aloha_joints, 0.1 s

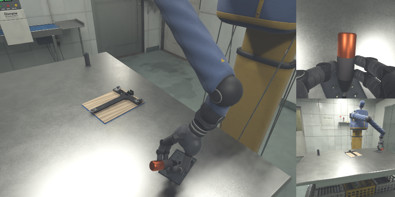R joints 78 -13 -127 75 -71 -29 -77, 730 165 76, 43 -25 -87, -19 -96 19, 29, tips 0 -26 176, 15 25 178, -15 25 178. Torso joints 944. Base. Camera 1064 524 669, -48 -69 -54, -82 57 0
[1.355, -0.218, -2.223, 1.302, -1.231, -0.498, -1.339, 0.19, 0.000, -0.026, 0.176, 0.015, 0.025, 0.178, -0.015, 0.025, 0.178, 0.944, 0.000, 0.000, 0.000]

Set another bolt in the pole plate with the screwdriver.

[1.356, -0.215, -2.221, 1.317, -1.232, -0.504, -1.331, 0.09, 0.000, -0.006, 0.169, 0.015, 0.010, 0.174, -0.015, 0.008, 0.172, 0.944, 0.000, 0.000, 0.000]
